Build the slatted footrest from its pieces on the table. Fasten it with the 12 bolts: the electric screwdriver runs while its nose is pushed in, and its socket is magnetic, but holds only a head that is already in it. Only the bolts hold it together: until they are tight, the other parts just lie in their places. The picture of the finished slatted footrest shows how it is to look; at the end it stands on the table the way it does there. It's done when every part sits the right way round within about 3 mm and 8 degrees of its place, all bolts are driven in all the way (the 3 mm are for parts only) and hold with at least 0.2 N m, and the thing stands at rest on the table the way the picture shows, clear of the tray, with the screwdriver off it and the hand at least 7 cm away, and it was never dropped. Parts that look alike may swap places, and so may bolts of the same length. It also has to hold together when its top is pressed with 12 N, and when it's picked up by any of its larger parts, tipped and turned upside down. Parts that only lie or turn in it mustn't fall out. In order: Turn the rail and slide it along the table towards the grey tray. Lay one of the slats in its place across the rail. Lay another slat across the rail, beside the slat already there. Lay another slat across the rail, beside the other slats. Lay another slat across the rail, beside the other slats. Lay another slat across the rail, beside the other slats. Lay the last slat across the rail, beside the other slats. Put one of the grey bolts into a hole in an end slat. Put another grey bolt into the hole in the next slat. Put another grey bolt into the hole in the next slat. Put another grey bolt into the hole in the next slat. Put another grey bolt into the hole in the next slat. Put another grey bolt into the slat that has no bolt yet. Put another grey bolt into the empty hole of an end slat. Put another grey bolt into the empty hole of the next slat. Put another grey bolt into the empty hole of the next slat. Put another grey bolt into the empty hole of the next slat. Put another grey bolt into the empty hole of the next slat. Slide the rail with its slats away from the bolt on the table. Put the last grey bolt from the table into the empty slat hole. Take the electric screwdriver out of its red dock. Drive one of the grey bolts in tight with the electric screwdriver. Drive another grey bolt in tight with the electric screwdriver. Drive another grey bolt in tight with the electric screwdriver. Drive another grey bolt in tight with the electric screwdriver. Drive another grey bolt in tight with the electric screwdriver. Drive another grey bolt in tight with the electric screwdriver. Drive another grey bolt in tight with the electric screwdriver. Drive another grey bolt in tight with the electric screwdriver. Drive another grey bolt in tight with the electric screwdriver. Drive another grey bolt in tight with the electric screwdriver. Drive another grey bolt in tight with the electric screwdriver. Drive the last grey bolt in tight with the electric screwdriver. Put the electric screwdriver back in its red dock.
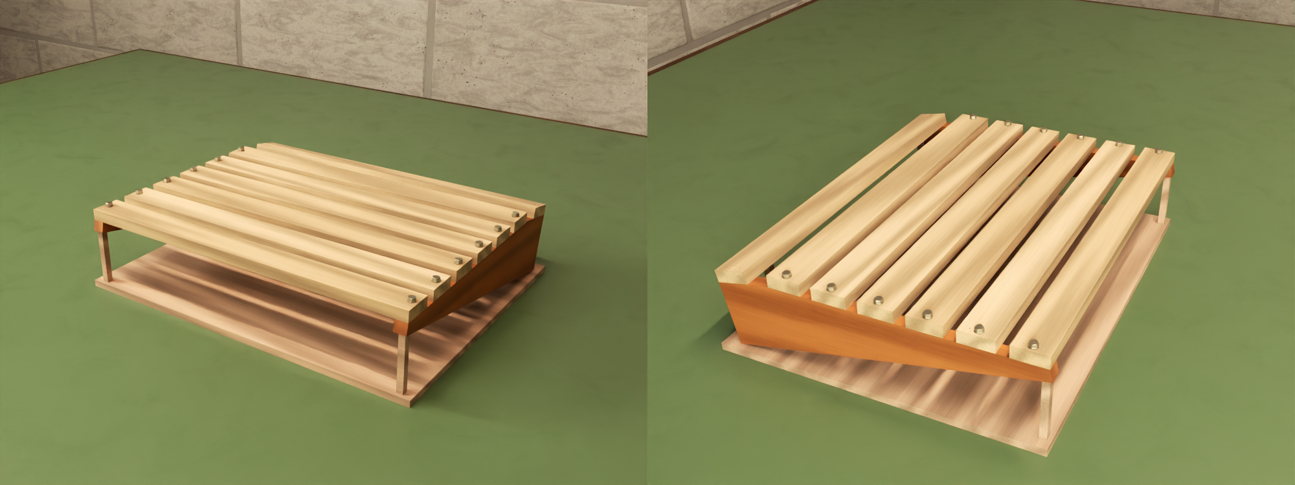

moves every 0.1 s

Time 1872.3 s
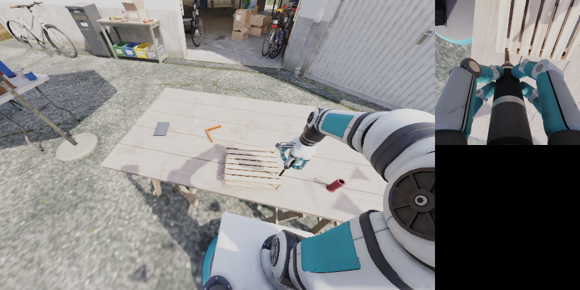C551 R582643335498600501576501565029t500478645i522493645m513518645r487518644l479494645e552531251 E513551

R469499508501461499500t503526483
R465499507501455499500t503526483
R462499507500453499500t503526483
R460499507500453500500t503526483
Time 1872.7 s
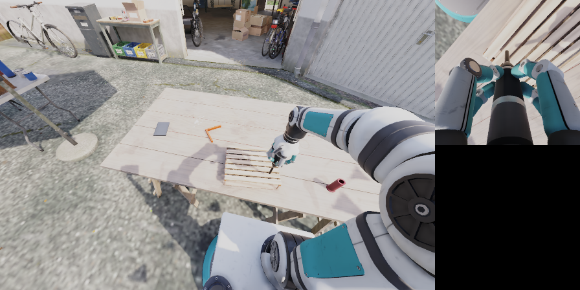C551 R567643339500600501524500597029t500478645i522493645m513518645r487518644l479494645e551531251 E513551

R459499505500453500500t503526483l530509479
R459499502500453500500t503526483
R460499499500453500500t503526483
R460499497500453500500t503526483
